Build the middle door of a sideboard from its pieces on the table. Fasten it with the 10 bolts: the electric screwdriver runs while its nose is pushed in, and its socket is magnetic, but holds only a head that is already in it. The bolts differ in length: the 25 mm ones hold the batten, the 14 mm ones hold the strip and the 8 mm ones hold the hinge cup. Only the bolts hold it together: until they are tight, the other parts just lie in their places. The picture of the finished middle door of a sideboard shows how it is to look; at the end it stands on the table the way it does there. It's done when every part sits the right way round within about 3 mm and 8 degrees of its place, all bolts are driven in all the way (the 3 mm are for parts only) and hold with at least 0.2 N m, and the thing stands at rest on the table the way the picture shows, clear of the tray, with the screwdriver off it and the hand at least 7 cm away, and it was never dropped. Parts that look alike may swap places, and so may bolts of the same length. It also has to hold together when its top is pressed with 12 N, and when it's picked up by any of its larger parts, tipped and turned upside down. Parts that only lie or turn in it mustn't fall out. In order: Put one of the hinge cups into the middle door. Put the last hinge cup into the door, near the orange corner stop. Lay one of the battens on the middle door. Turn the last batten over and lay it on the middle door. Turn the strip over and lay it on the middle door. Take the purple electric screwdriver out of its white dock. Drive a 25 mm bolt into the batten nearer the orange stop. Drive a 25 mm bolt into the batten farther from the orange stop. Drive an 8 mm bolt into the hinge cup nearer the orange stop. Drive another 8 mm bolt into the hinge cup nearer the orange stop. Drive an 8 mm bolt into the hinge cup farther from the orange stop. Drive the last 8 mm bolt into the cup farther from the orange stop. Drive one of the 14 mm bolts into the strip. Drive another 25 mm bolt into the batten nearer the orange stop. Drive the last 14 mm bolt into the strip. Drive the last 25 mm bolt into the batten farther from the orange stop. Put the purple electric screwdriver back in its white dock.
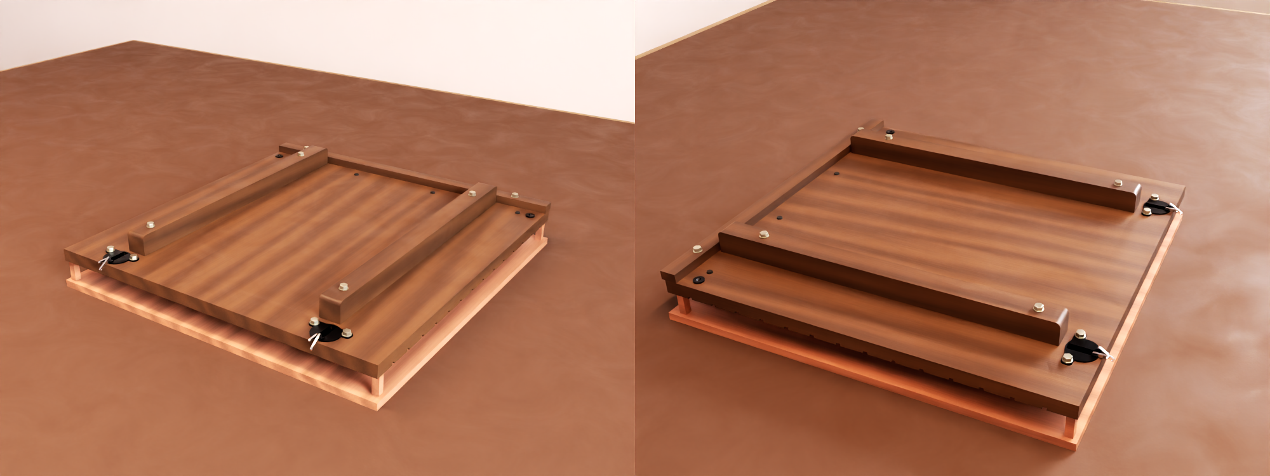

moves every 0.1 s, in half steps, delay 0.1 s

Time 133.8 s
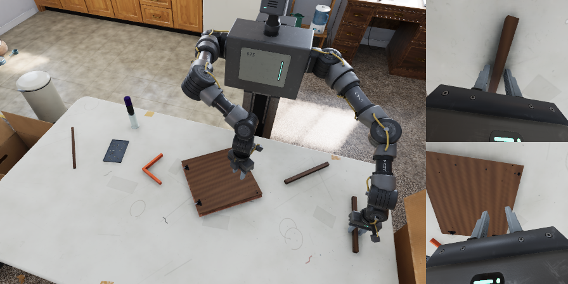C550 R526753422500600500563500422036e484655457 L651789371500600500405500530032e657688424

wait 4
L502496501
L502494501500500500468
L500494500
hold
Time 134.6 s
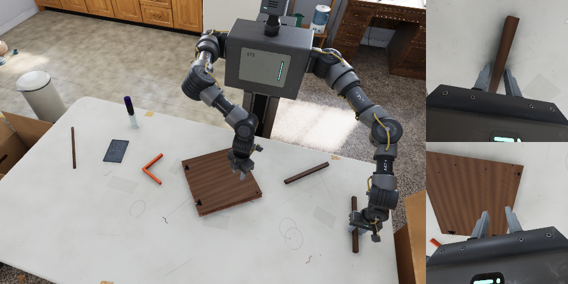C550 R526753421500600500563500422036e484655457 L652788371500600500405500530032e658688424

hold
hold
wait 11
R500500500500502500506 L499498502
R498498499499510497500 L499488502
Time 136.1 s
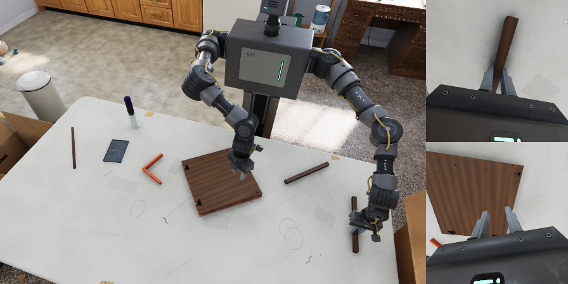C550 R526753421500600500563500422036e484655457 L651788371500600500405500530017e658688424

R496496500499522493500 L500476500
R491494500500542487500 L498456499
R486492498500562480500 L496438500500498500500
R482488496501582474500 L485428509502490501500
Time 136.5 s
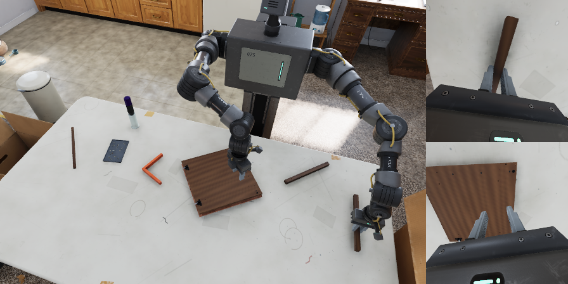C550 R525752421507600499544496410042e479656457 L651782371500600500405500530017e660685424

R482484496504596467500 L470430517503480503500
R482484496510598465500 L447444529506464507500
R481484493514596465500 L428460537508450510500
R483484494521594463500 L416476543509442513500
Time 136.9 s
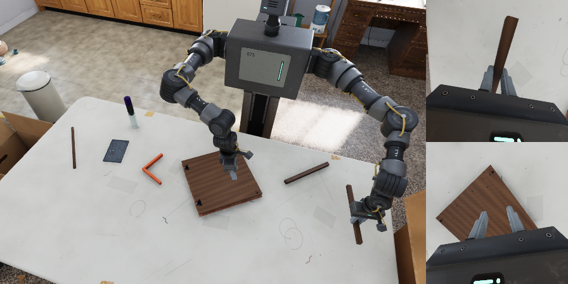C550 R521749420526596493478499402042e460663462 L643769375496600502401496511017e666677426

R481482493527596460500 L414484544511440514500e513500506
R481484493530592459500e430550543 L409486549514438513500e505496502
R480484495533588458500 L404484551516436514500
R480480495538586456500 L402480550518434513500
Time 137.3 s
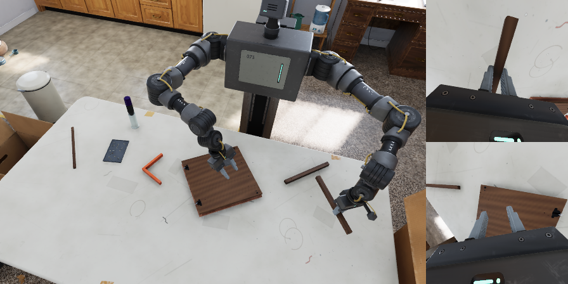C550 R518745419545588486426529440042e445674470 L625765384486599505406488467017e668677427

R480482495546584453500 L406482552520434514500
R483482494544574456500 L408484548521436512500
R485486495539562463500 L409486546522438510500
R490490498530544472500 L406486547524440511500
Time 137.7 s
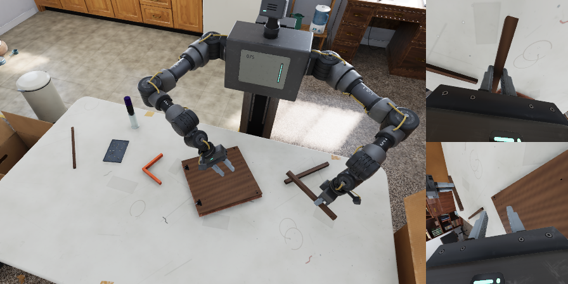C550 R514742418562576481422563500042e434684479 L606761394475596509433489427017e668680427

R494494499520528481500 L407486550526438510500e480516495
R498496499509514489500 L409484549526440510500
L410484547529442509500
L410486547532442508500
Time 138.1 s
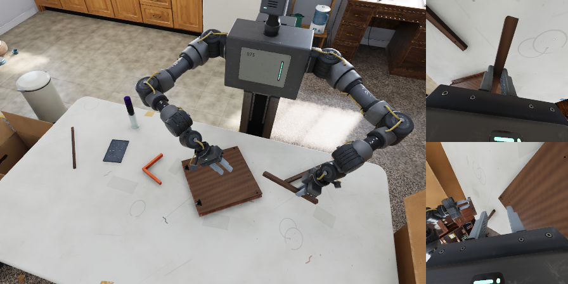C550 R512740417567571478433571522042e431687484 L587758404464592512471501404017e664683426

L406482547532442508500
L405482549534440507500
L405480549537442506500
L409482549537444506500
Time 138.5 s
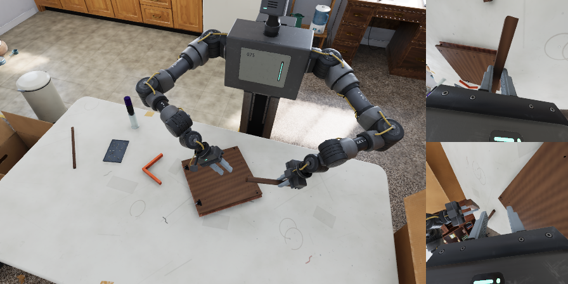C550 R512740417567571478433571522042e431688484 L567755414454587516512524404017e657689424

L412482548537448506500e459524492
L411482545538448504500
L408482548542446504500e446540497
L407482550545446503500
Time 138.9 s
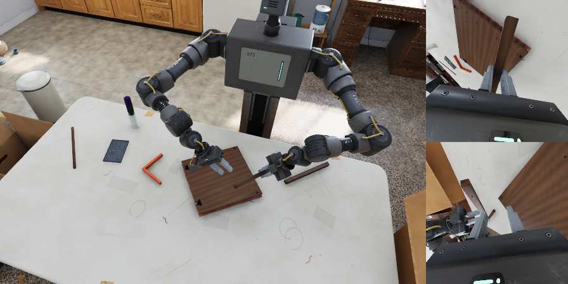C550 R512740417567571478433571522042e431688484 L548751423444581519545548425017e648695422

L409480549545448503500
L418482544540456503500
L431486536534464502500
L448490527526474501500
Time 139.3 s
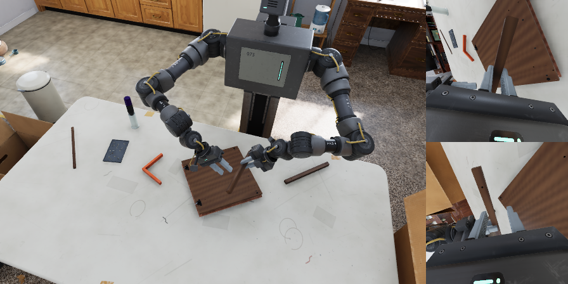C550 R512740417567571478433571522042e431688484 L530748433436574522564567463017e636703422

L466492517517482501500
L482496510508490502500
hold
hold
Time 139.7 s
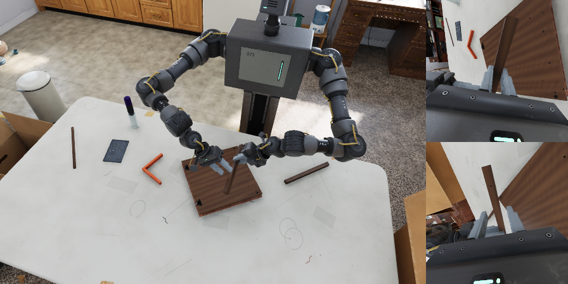C550 R512740417567571478433571522042e431688484 L523746436433571522567570478017e630707423

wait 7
R500500500
R503502499
R507506499501500498500
R512512499
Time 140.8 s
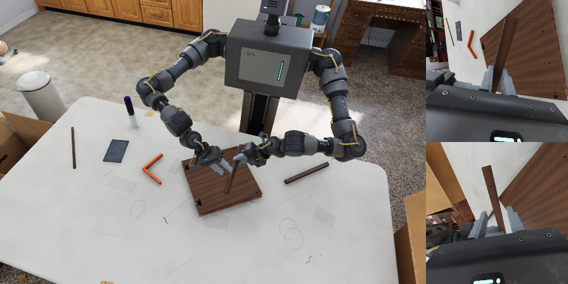C550 R513740417567571478433571522042e431688484 L523746436433571522567570478017e630707423

R515516496499500497500
R520518496
R520518496
R518516495
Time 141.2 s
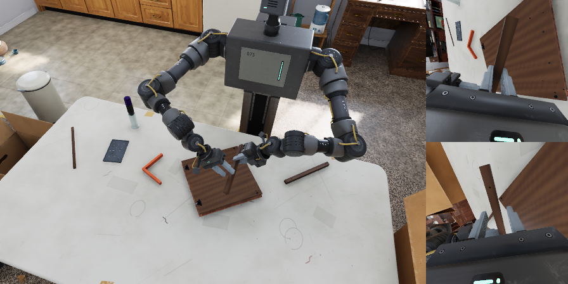C550 R515744416568570478434572522042e433690483 L523746436433571522567570478017e630707423

R513514495500500500460
R508508497500500500460
R503502499500500500460
R500500500500500500470
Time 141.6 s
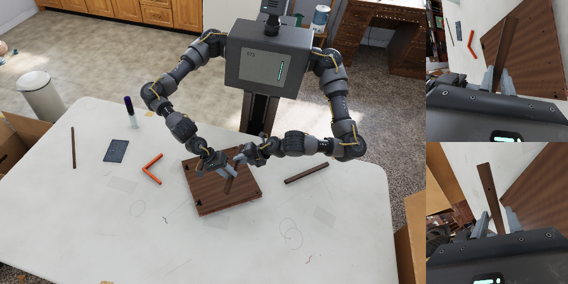C550 R518746415569570478434572522030e435692481 L523746436433571522567570478017e630707423

hold
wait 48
L502500501500500500523
hold
hold
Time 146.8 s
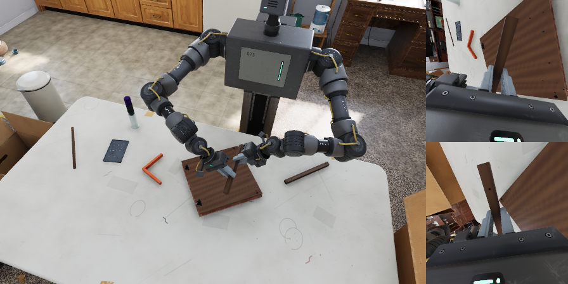C550 R518747415568570478434572522017e435692481 L523746436433571522567570478017e630707423

L500500500
hold
hold
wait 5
L503496499
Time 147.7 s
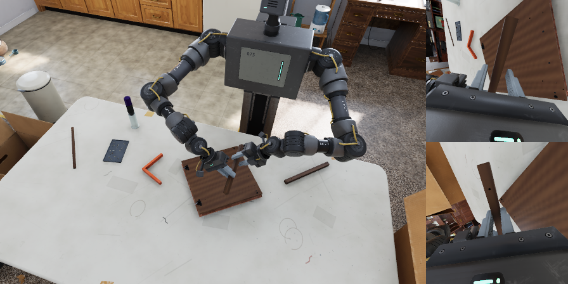C550 R518747415568570478434572522017e435692481 L523747436433571522567570478040e630707423

L508492497
L518482495
L527472493
R502500501499498502500 L538464489
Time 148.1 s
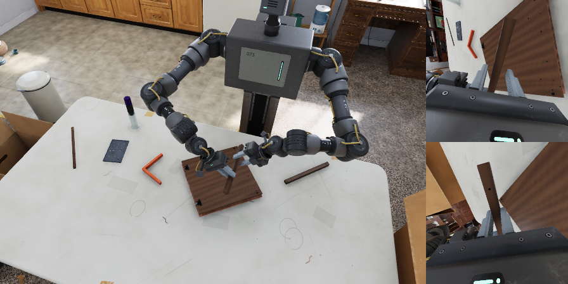C550 R518747415569570478434572522017e435692481 L526744435433571522567570478040e631706423

R504504502496494505500 L550460483498500495500
R506508505488484512500 L566458482494504489500
R508514506479472521500 L575458480491506485500
R513520510471456531500 L582466478489506482500e544432490
